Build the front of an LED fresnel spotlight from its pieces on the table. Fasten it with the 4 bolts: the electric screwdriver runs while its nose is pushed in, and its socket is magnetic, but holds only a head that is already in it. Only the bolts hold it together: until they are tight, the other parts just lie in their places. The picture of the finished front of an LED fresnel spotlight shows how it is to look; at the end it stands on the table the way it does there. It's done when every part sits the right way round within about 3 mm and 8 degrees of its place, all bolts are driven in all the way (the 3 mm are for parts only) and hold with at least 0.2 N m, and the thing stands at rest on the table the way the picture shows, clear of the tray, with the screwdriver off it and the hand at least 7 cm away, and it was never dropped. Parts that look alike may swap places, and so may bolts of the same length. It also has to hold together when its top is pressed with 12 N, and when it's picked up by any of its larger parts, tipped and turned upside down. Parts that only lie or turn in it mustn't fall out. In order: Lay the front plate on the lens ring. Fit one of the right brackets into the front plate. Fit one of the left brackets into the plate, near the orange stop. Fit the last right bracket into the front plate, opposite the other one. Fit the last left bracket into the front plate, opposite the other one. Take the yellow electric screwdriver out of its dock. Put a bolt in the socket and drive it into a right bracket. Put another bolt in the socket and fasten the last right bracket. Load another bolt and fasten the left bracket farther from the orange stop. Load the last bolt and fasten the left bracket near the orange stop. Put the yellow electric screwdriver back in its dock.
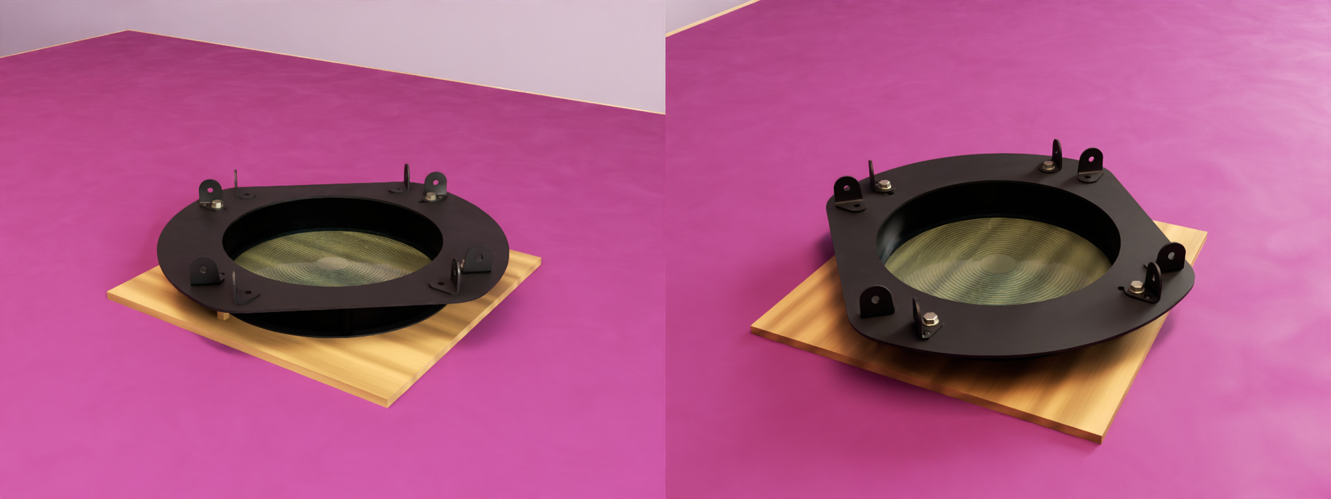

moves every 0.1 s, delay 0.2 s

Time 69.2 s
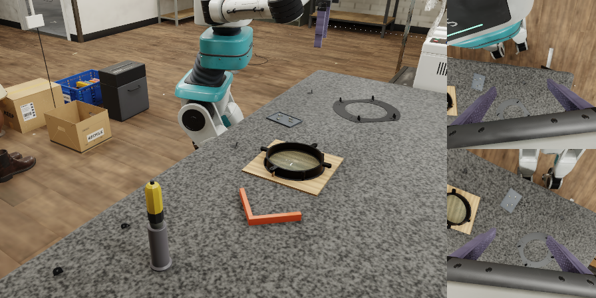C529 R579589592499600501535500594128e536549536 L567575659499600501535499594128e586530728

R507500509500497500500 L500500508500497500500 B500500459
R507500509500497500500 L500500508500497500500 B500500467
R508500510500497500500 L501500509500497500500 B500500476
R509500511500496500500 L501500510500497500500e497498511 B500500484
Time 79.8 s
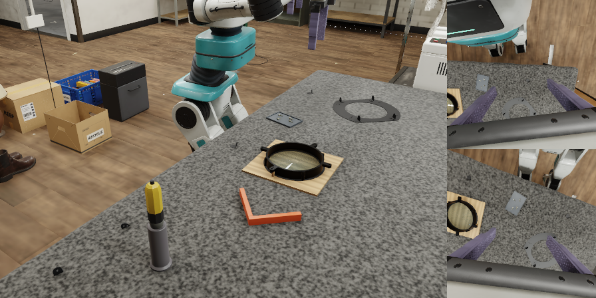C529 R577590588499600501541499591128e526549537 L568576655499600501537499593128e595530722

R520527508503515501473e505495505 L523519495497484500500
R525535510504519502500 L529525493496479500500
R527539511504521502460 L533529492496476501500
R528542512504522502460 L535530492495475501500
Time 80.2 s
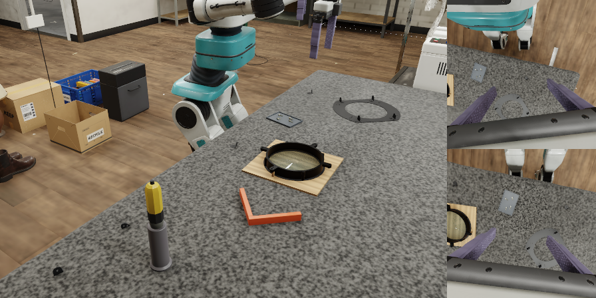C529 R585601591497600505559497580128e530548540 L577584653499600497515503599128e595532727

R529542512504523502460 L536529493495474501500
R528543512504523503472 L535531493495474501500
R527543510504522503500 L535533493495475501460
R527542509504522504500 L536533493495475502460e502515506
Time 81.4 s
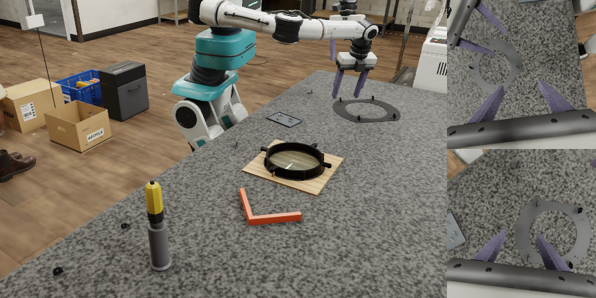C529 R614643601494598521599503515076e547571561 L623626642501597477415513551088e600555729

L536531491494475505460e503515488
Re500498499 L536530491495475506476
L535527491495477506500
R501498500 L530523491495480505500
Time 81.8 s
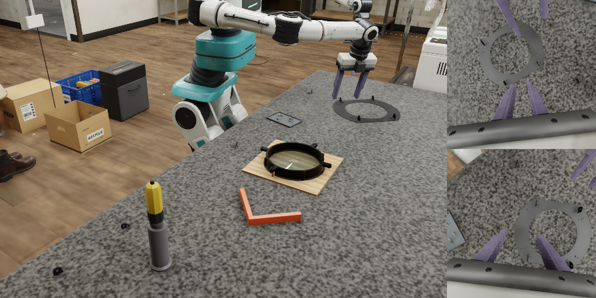C529 R613643601494597521599503515076e547572561 L639640639502596471401506516024e602562723

L524521492496483504500
L518514493497488503500
L511508495498492502500
L505503497
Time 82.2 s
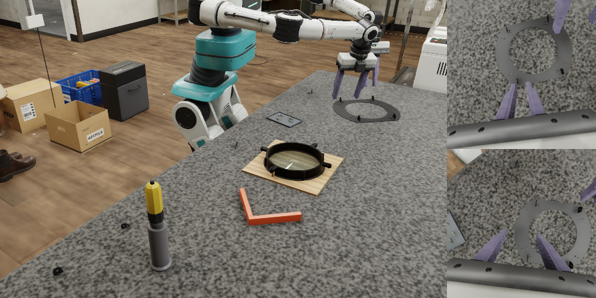C529 R614643601494597521599503515076e547571561 L650648635502594466400499490024e603568716

hold
hold
hold
L501500500
hold
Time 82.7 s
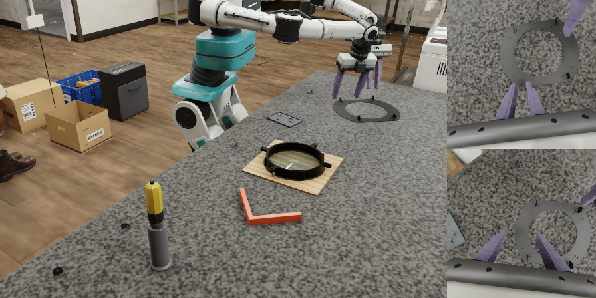C529 R614643601494597521599503515076e547570561 L651649635503594466401499487024e603569715

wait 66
L500501500499500500497
L500503499
L501507497500500500500
L501510496501500499497
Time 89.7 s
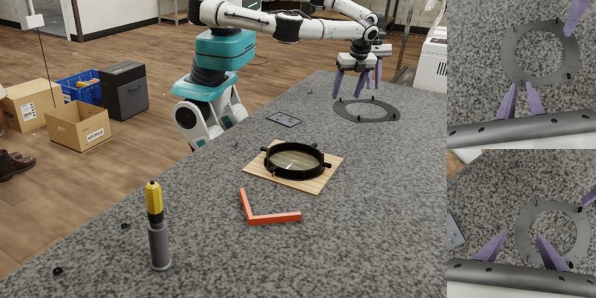C529 R614643601494597521599503515076e547570561 L651650635503594465401499487023e603569715

L501512495500500499497
L501513494500500499497
L501513494500500500497
L500511495500500500497
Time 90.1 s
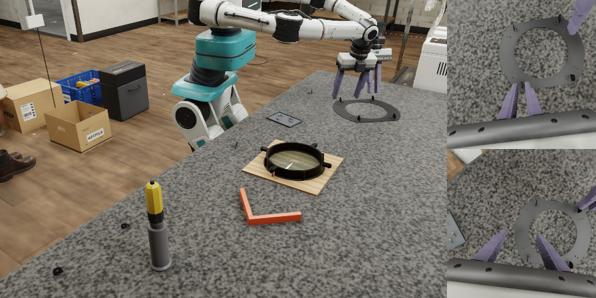C529 R614643601494597521599503515076e547570561 L652655632504594465401500487017e603572712

L500508497
L500506498
hold
L501501499
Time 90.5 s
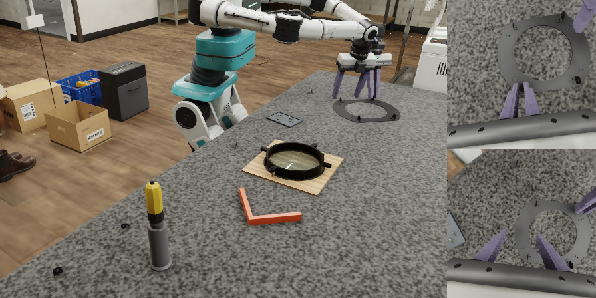C529 R614643601494597521599503515076e547570561 L652659631504594465401500487014e603574710

L500500500500500500497
L500500500
L500500500500500500497
hold
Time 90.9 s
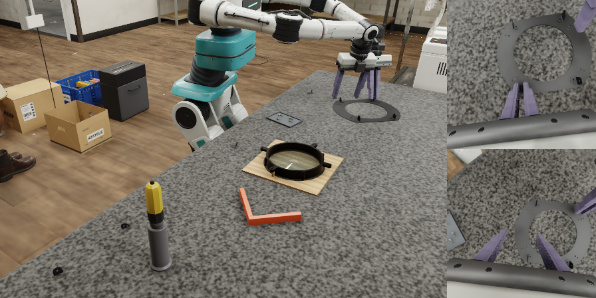C529 R614643601494597521599503515076e547570561 L652659631504594465401500487011e603574709

L501500500500500500497
hold
hold
hold
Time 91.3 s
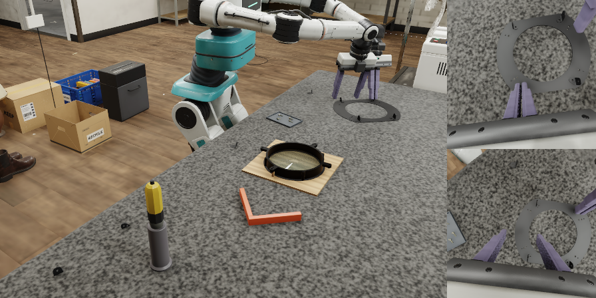C529 R614643601494597521599503515076e547570561 L652659631503594465401499487005e603575709

L501498501501500498500
L501497501502500498506
L501495500503500498500
L501493500503500498500
L501490500504500498500
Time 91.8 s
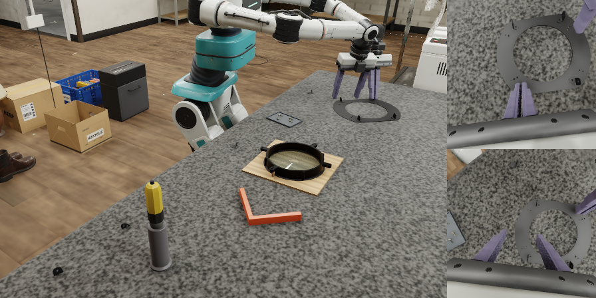C529 R614643601494597521599503515076e547570561 L652658630504594466401500487005e603573709

L500488500505500498500
L499487498506500498500
L499486498506500498500
L499485497506500498500
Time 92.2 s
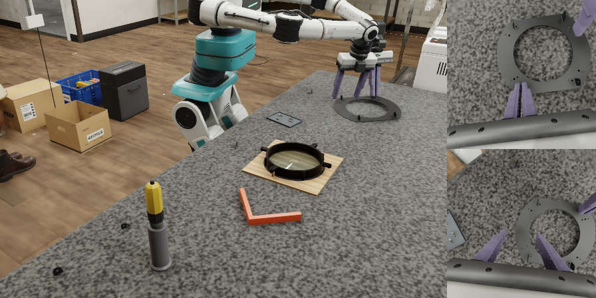C529 R614643601494597521599503515076e547570561 L652654631507596473401503487005e603569706

L499485496506500498500
L498486496506500498500
L498487496505500498500
L498490497504500499500
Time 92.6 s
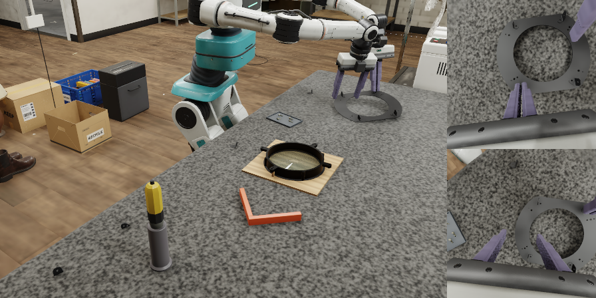C529 R614643601494597521599503515076e547570561 L652648629510598482401508487005e603565701

L499493498503500499500
L499496499502500499500
hold
hold
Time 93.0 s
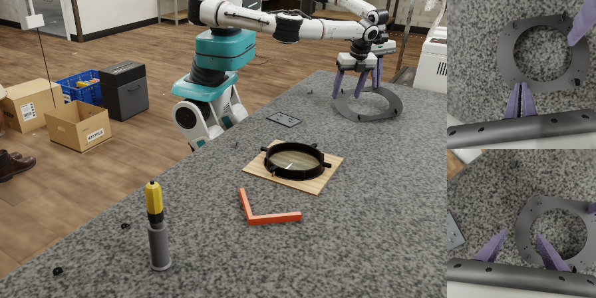C529 R614643601494597521599503515076e547570561 L651644629512599488401511488005e603562698

L500499500
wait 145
R500501501500500500492
R501503502500500499500
R500506503500500499485
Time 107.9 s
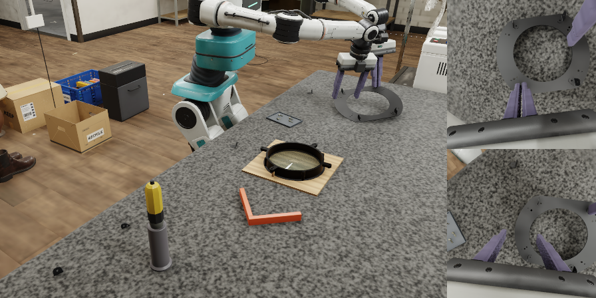C529 R614643601494597522599503515076e547571561 L651644629512599488401511488005e603562698

R499510504500500499500
R499514505500501498500
R499517506500501498500
R498518506500501498500
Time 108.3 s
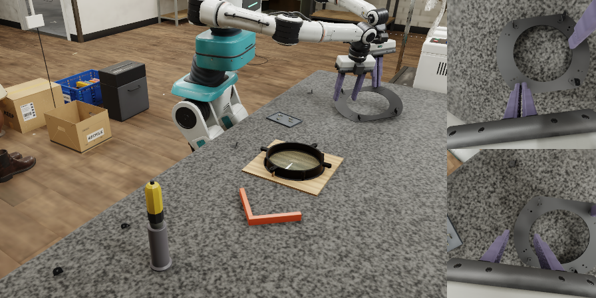C529 R614647603496598521599501514061e546573561 L651644629512599488401511488005e603562698

R499517506
R500515504500500499500
R501511503
R500508502
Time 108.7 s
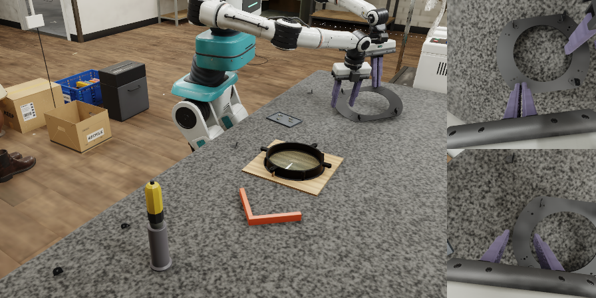C529 R613655605498598521599499514061e546576561 L651644629512599488401511488005e603562698

R499505501
R500503500
R500501500
hold
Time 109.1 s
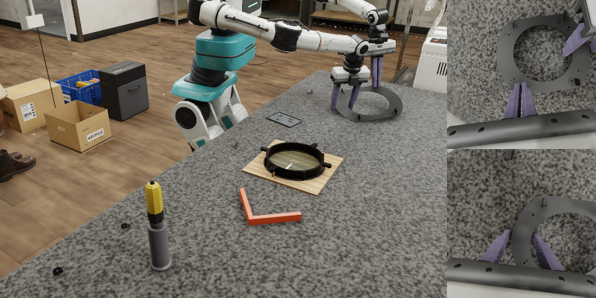C529 R613657605498598521599499514061e546578562 L651644629512599488401511488005e603562698

hold
R500500500500500500460
R500500500500500500460
R500500500500500500460
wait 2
R499499500500500500490
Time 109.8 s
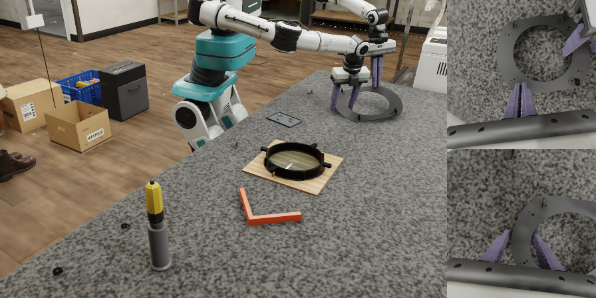C529 R613657605498598521599499514055e546578562 L651644629512599488401511488005e603562698

R500500501500500500490
R500500501500500500490
hold
hold
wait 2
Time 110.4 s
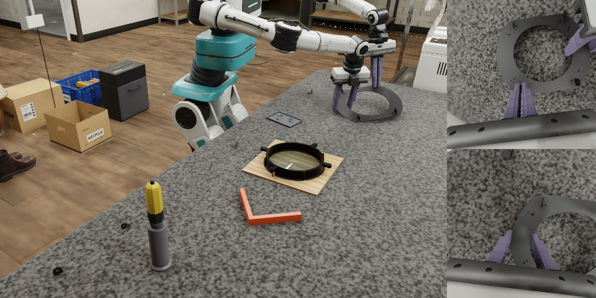C529 R613657605498598521599499513047e546578562 L651644629512599489401511488005e603562698

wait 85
L500500500500500500514
L500500500500500500509
hold
hold
hold
L499498500
L498494501
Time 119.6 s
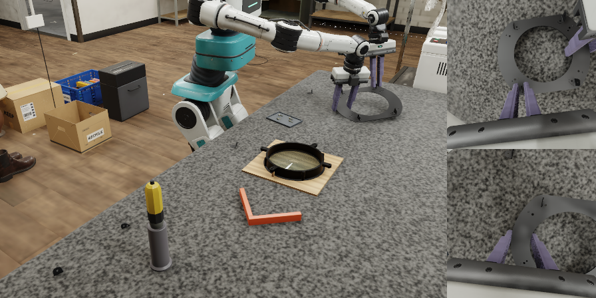C529 R613658605497598520599500514047e547578563 L651644629512599488401511488014e603562698

R500498500 L498488502
R501498500 L498482503
R502495500 L494478504500501501500
R502492500 L489474505499502502500
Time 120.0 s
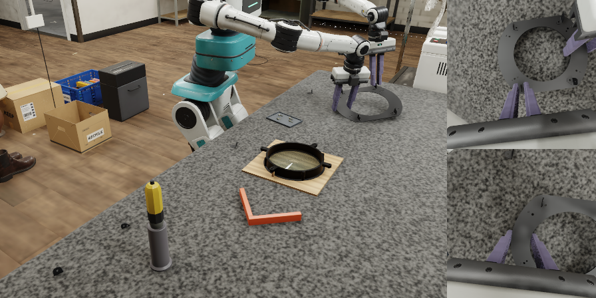C529 R613657606497598521599500514047e546578563 L651640629512599488401511488014e603560700

R502488499498500499500 L481472510497504503500
R501484498495500500500 L474470515495505504500
R500480499492499501500 L467469521493507505500
R499477499491499502500 L461468524492508506500
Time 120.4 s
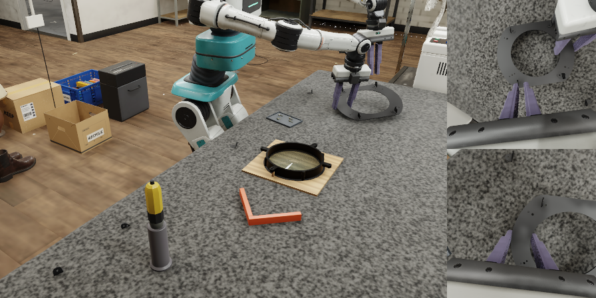C529 R613654605496598519599502513047e547575564 L645629632509598485401508492014e603554711

R497477496490500503500 L460469524492508506500
R495479493491500503500 L461470522492508507500
R489484485493499502500 L462471523492509507500
R484489477495499501500 L463472524492509506500
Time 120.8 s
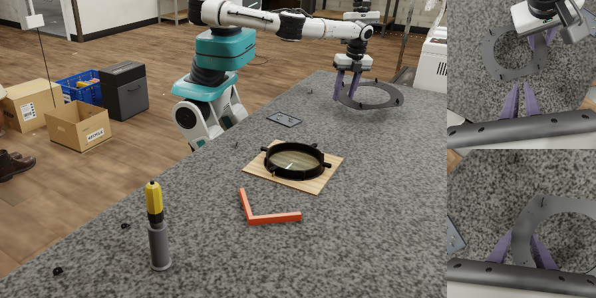C529 R612645604490599505599509513047e551568570 L628615642500596472400500502014e599551732

R478495471 L462471523492508506500e482498537
R474498468500500500500 L461469522492508506500
R472499466 L464471519492508505500
R472499466 L470476516493507505500
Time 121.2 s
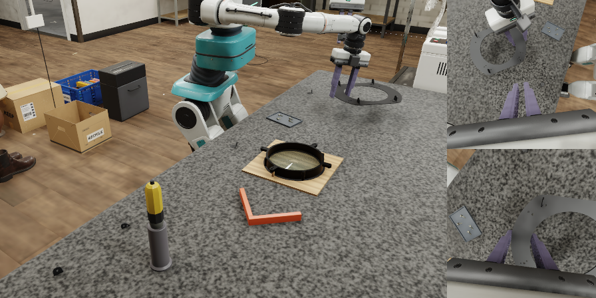C529 R604642594487599499598513514047e545565557 L612603652488592461401494515014e591551748

R472499467 L478482512495505504500
R471499467 L486488508497503503500
R471499467 L494494504498502502500
R472500467
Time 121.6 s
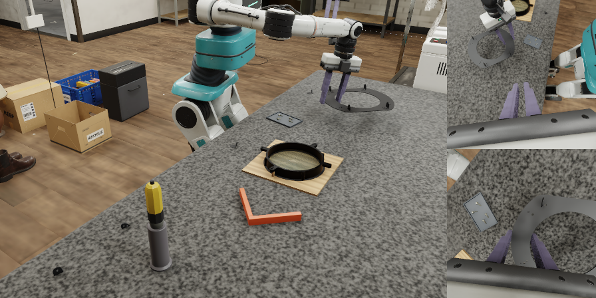C529 R591642579487599499598513514047e533564542 L601593658481587454403491524014e585552756

R474501467
R474501466 L499500500
R472499465
R470497465
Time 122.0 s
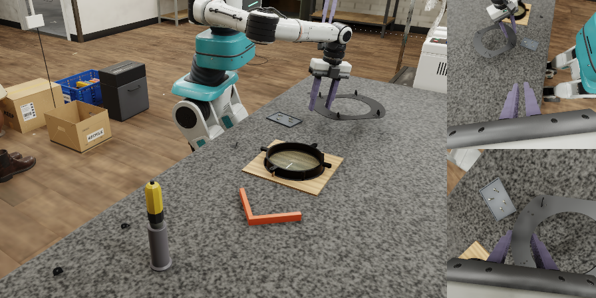C529 R579643565487599499598513514047e519564531 L600592659479586453404490525014e585552757

R471497465
R473498466
R474498467
R473498467499500499500e467495491
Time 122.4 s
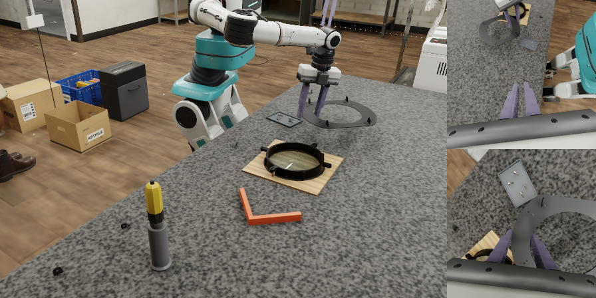C529 R566642550487599500598513514047e503563523 L600592659479586453404490525014e585552757

R471499467
R471500467
R471500468
R472497469
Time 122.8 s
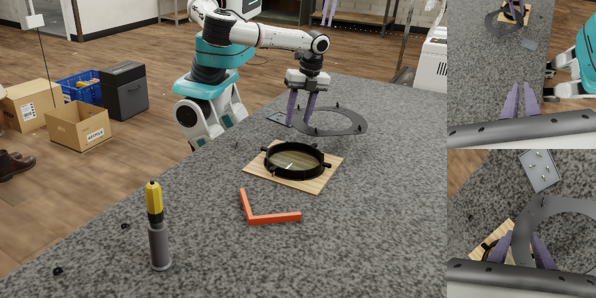C529 R554642535487599499598513514047e488562519 L600592659479586453404490525014e585551757

R472498469
R472499468
R472500466
R472499465
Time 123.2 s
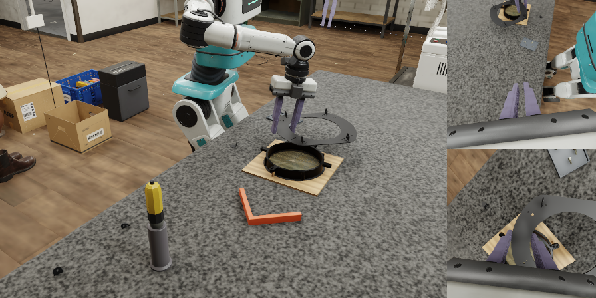C529 R541642521487599499598513514047e474562519 L600592659479586453404490525014e585551757

R475499468
R479498472
R485498479
R490498487
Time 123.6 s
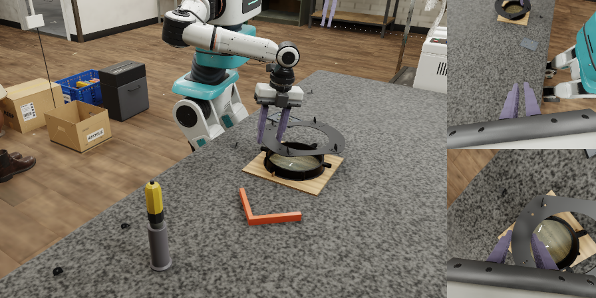C529 R529643507487599499598513514047e464562520 L600592659479586453404490525014e585551757

R495498495
R499498499
hold
hold
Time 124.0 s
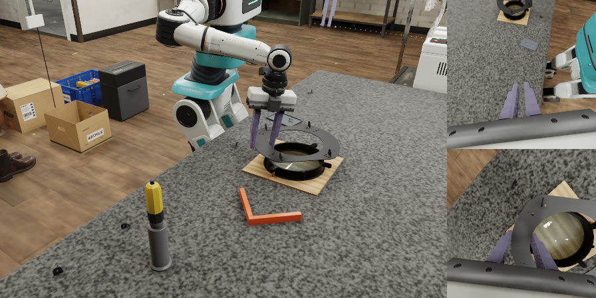C529 R526642502486599499598514514047e462562520 L600592659479586453404490525014e585551757

hold
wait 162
R501500500
R501502500
R502506500500500498500
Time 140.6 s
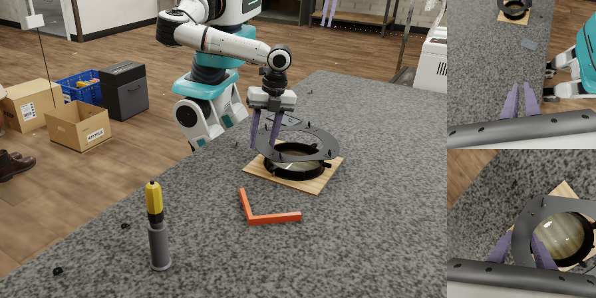C529 R526642502486599499598514514047e463562520 L600592659479586453404490525014e585551757

R503511500
R503514500499500497500
R502513500
R501509500
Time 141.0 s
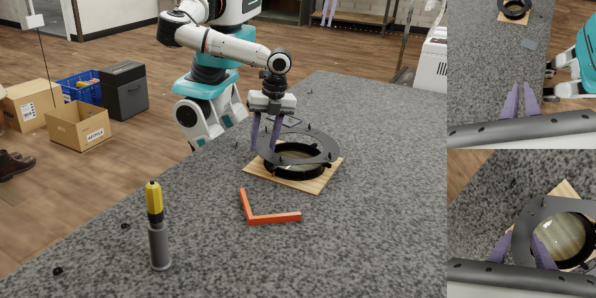C529 R526647502487599499598513514047e464563520 L600592659479586453404490525014e585551757

R501507500
R500505500
R500503500
R500502500
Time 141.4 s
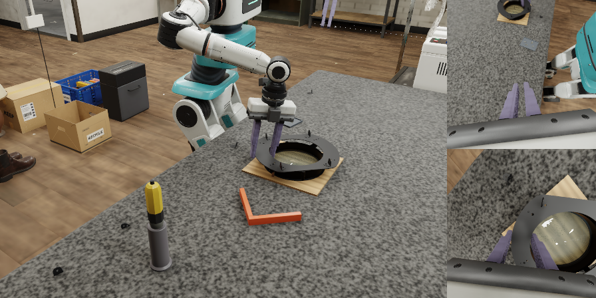C529 R526651502488599498598512514047e464563520 L600592659479586453404490525014e585551757

R499502500
R499501500
R500501500
R501501501
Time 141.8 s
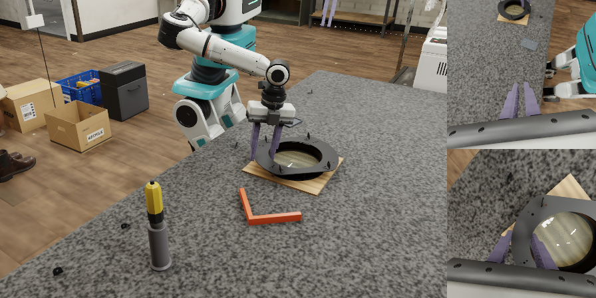C529 R526653502488599498598512514047e464564520 L600592659479586453404490525014e585551757

R501501501
hold
hold
hold
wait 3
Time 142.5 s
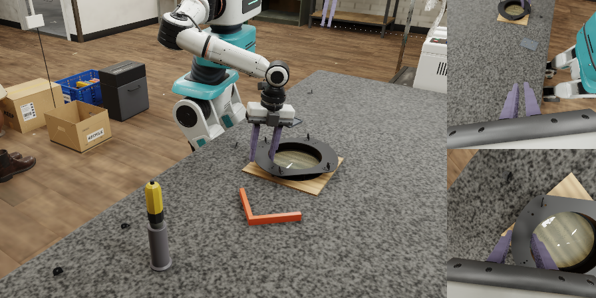C529 R526653502488599498598512513047e464564520 L600592659479586453404490525014e585551757

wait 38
R500502501500500500515 L500502500500501499500
R500502501500500500512 L500506500501503498500
L500512499502507496500
R500500501 L499521497502512493500
R500496501 L497529496503516490504
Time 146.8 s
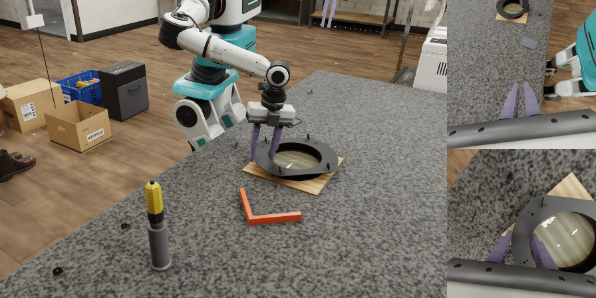C529 R526653502487599498598513513049e465564520 L600595658479587456405493530014e586551756

R500490500 L495536495504520488500
R500484499 L495539496505522487524
R500478499 L496538498505523488500
R501473502501501500500 L497537500505524488500e509504487
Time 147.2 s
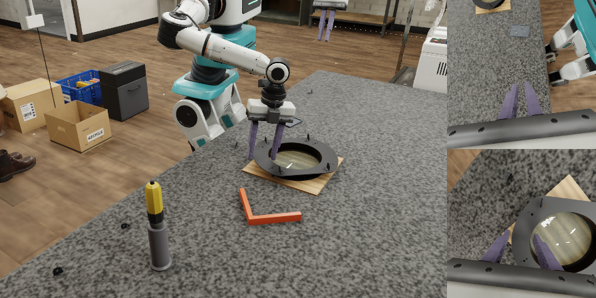C529 R526650502488599498598512513059e463563520 L598610657483593467417505556038e589554751

R503470508502502500500 L497537499506524489500
R508469515502504498500 L496538498506524490500
R512471523504507497500 L496539497506524491500
R517472530506509497500 L496539497507524492500
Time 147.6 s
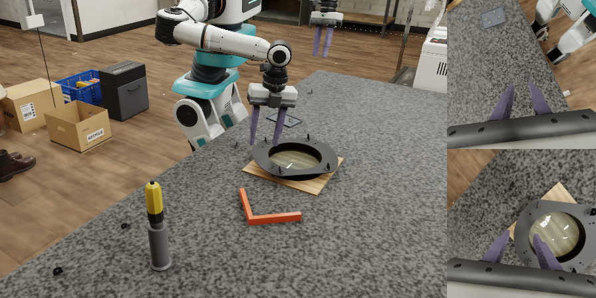C529 R528637505490599500599510510059e462561521 L597626656488597480445510583038e594557744

R521473537507510497500 L496539495508525492500
R523473541508512496500 L496537495507524493500e511508471
R523474543509512496500 L497532496506521495500
R522475543509512496500 L498525497505517496500
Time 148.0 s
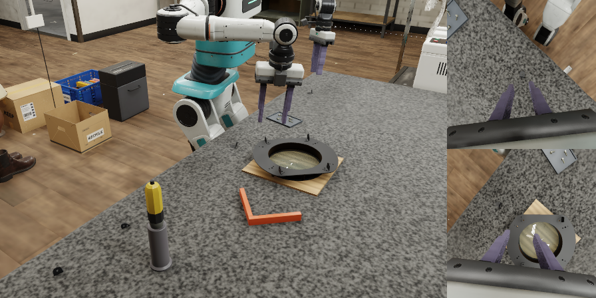C529 R536625520496599511600505495059e464559520 L595643655494600494480505598038e599562733

R521476542509512497500 L500517497504511497500
R521475541509512497500 L500510498503506498500
R521473541509511497500 L500504499501503499500
R520473542510511497500
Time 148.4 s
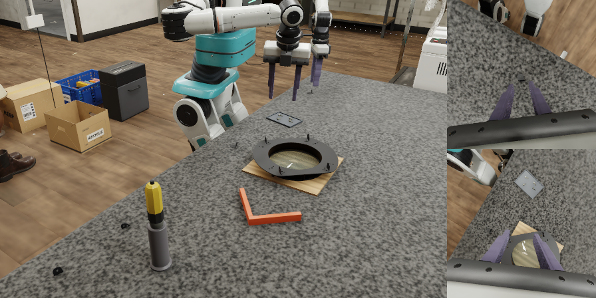C529 R546614538504597523597501478059e468558519 L595651653498600501499499600038e601564725

R520474542510511498500
R521474541510512498500e513493500
R522473543510512498500
R521473542510510499500
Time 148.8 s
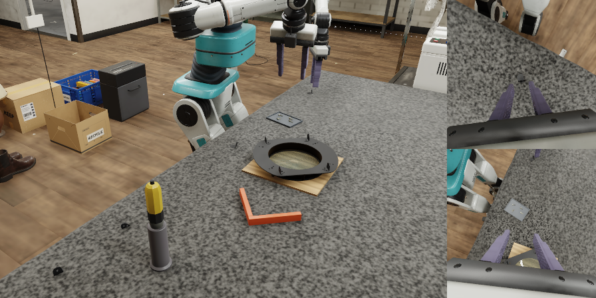C529 R555602556512593535592502461059e474556519 L595652653499600501500499600038e601565725

R518478537510509499500
R515484529508507499500
R510489519505505499500 L499500500
R506493510503503499500
